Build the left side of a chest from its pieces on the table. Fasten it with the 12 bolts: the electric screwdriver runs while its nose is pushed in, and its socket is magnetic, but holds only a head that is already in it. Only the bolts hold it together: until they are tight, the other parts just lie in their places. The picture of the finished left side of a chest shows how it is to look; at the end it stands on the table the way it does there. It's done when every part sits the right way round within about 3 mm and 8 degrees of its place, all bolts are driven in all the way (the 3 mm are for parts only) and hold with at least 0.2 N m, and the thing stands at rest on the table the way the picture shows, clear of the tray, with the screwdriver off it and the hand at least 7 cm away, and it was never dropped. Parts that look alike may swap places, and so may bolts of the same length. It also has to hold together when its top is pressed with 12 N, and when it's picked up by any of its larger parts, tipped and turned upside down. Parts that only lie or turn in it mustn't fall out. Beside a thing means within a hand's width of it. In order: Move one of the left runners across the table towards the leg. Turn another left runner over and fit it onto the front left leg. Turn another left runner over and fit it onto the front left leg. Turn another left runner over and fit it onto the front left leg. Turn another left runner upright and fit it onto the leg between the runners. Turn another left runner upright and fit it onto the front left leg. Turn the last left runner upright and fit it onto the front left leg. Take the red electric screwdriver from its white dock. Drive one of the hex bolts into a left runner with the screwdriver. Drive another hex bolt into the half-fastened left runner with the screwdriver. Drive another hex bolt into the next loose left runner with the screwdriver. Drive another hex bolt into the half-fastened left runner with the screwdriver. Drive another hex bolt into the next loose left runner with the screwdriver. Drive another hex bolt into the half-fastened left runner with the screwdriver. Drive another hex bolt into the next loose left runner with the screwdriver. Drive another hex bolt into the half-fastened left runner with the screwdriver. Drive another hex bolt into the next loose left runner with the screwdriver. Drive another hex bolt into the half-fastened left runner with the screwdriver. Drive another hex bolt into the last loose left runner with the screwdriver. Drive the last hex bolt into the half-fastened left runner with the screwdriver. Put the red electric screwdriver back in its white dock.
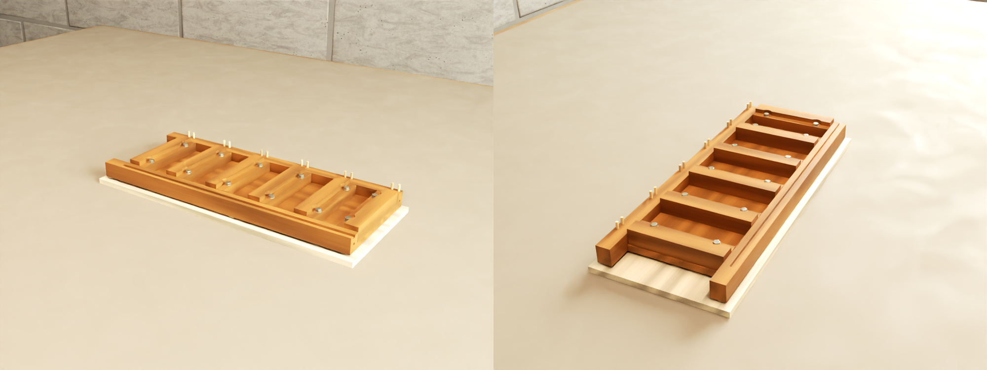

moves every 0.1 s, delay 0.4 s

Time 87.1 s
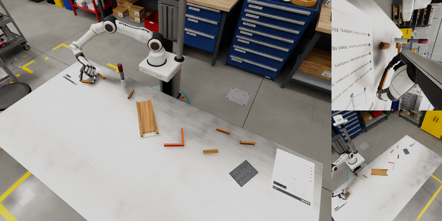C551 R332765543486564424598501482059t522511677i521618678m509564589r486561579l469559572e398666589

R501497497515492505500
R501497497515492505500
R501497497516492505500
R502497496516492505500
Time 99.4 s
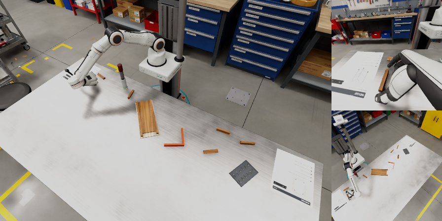C551 R332763540454579541566499575078t521499677i521634678m509562606r486557593l470556584e415660536

R498490504490493488500
R498490504489493488500
R498491504489492488500
R498492503489491489500
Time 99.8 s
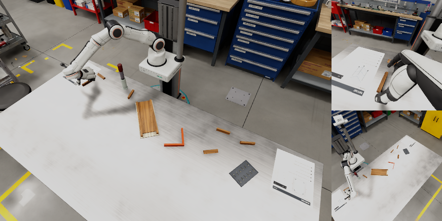C551 R332758540467591525559499581078t521499677i521634678m509562606r486557593l470556584e417652542

R499493503489491490500
R499493504488491491500
R498494504488490491500
R498494504488489491500
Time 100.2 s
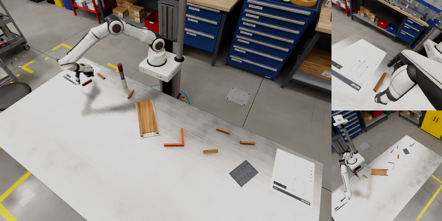C551 R332755540482598507548503587080t521498677i521635678m509562606r486557593l470556584e416648548

R498493504487489492500
R498492504487490493500
R497493504488489494500
R497493504488488495500
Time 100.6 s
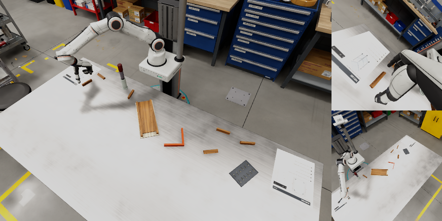C551 R332753540497599487536513592080t521498677i521635678m509562606r486557593l470556584e416645554

R498494503487489495500
R498494503487489496500
R498495503487488497500
R498494503487487497500
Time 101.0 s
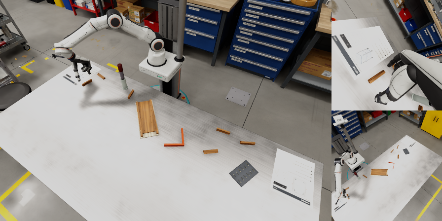C551 R332750540512594469522528594080t521498677i521635678m509562606r486557593l470556584e415643560

R499494503487487498500
R500495502488488499500
R499495502488488499500
R499495502488487500500
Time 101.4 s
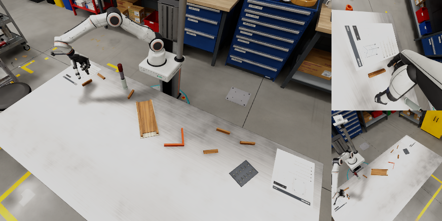C551 R331747540525586455507545589080t521498677i521635678m509562606r486557593l470556584e414642565

R499495502487487501500
R499495501487487502500
R499496501488487502500
R499496501489487502500
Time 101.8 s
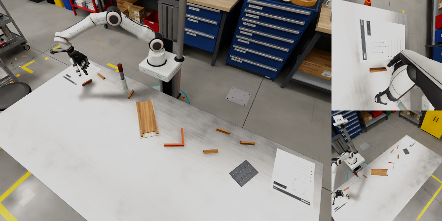C551 R331745540537576446491561579080t521498677i521635678m509562606r486557593l470556584e412643570

R499496501489487503500
R500497501488487504500
R500497501488488504500
R500498501489488505500
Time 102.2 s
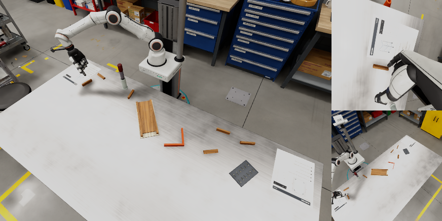C551 R331742540547566442475574563080t521498677i521635678m509562606r486557593l470556584e411643574

R499498500489487506500
R499499500489487506500
R500500500489488506500
R500500500489488506500
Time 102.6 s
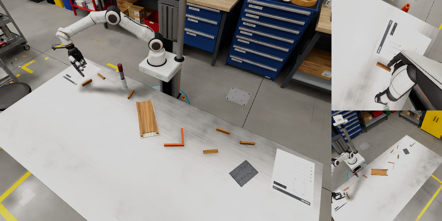C551 R331741540556558441460581542080t521498677i521635678m509562606r486557593l470556584e410645577

R500500501490488507500
R500501500490488508500
R500502499490488508500
R500503500490488508500
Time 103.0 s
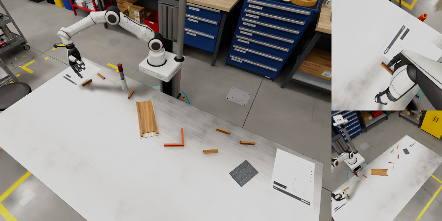C551 R331741541564554445444582516080t521498677i521635678m509562606r486557593l470556584e408647580

R500502501490489509500
R500502501490489509500
R500503500491489510500
R500504500491489510500
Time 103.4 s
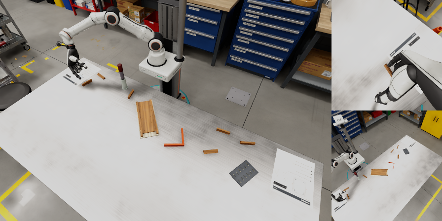C551 R331742541567554449435576495080t521498677i521635678m509562606r486557593l470556584e407648582

R500504500491489511500
R501505501491490511500
R502505500491490511500
R502505500492490511500
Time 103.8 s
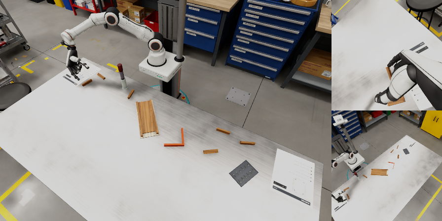C551 R331743541568557454428563472080t521498677i521635678m509562606r486557593l470556584e406650584

R502505499492490512500
R502506500491490513500
R502506500491491513500
R502506500492492513500
